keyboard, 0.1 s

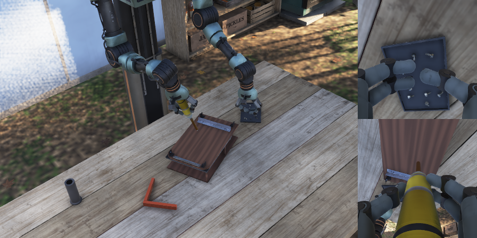R -50 1000 1291, 27 94 23, -94 20 28, 24, tips 0 -21 145, 12 19 146, -12 20 146. L 236 1216 1518, 11 99 -1, -92 10 39, 5, tips 0 12 129, 12 -10 130, -12 -10 131. Base. Camera 2012, -5 63 78, 100 8 0

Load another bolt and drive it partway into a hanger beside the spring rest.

R> a14 r4 s14 k3 e3 j3 x15 L> d3 f1 e1 l1
